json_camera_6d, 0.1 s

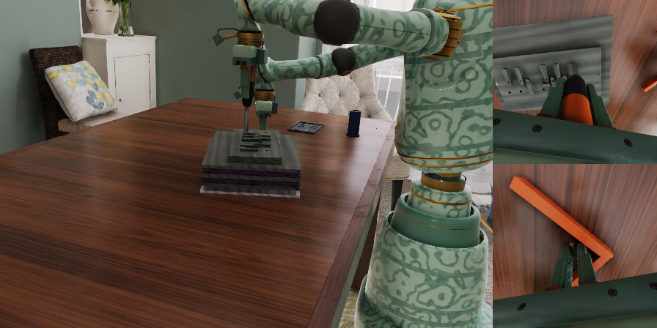R 51 -93 1499, -4 95 31, -2 -31 95, 9. L 4 -187 1189, -4 95 31, 36 -28 89, 30. Base. Camera 391, 4 -95 -31
{"right": {"position": [0.051, -0.093, 1.499], "rotation": [-0.999, -0.029, -0.032, -0.022, -0.306, 0.952], "gripper": 0.009}, "left": {"position": [0.004, -0.187, 1.189], "rotation": [-0.931, -0.145, 0.334, 0.362, -0.276, 0.890], "gripper": 0.030}, "base": [0.000, 0.000, 0.000]}

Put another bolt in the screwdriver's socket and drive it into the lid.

{"right": {"position": [0.051, -0.093, 1.501], "rotation": [-0.999, -0.029, -0.032, -0.022, -0.306, 0.952], "gripper": 0.010}, "left": {"position": [0.006, -0.195, 1.188], "rotation": [-0.932, -0.147, 0.333, 0.362, -0.274, 0.891], "gripper": 0.000}, "base": [0.000, 0.000, 0.000]}
